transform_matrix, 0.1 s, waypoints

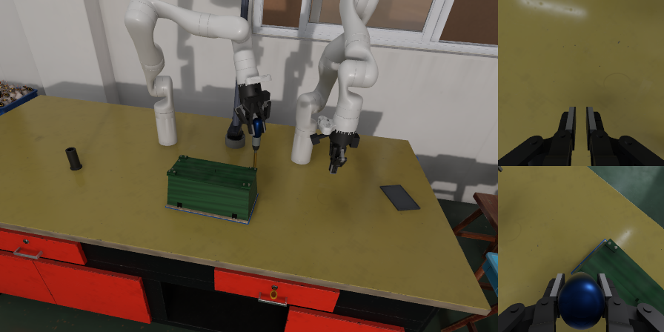R 389 151 317, 32 29 -90, 67 -75 0, 35. L 432 422 232, 0 0 -100, -99 -17 0, 11. Camera 1310 262 809, -81 -11 -58, -17 98 5
right matrix: 0.674 0.667 0.319 0.389 0.601 -0.745 0.288 0.151 0.430 -0.003 -0.903 0.317; gripper: 0.035
left matrix: 0.172 -0.985 0.004 0.432 -0.985 -0.172 -0.003 0.422 0.004 -0.003 -1.000 0.232; gripper: 0.011

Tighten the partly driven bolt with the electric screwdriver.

right matrix: 0.674 0.666 0.320 0.388 0.603 -0.746 0.283 0.136 0.427 0.002 -0.904 0.333; gripper: 0.025
left matrix: 0.172 -0.985 0.004 0.432 -0.985 -0.172 -0.003 0.422 0.004 -0.004 -1.000 0.233
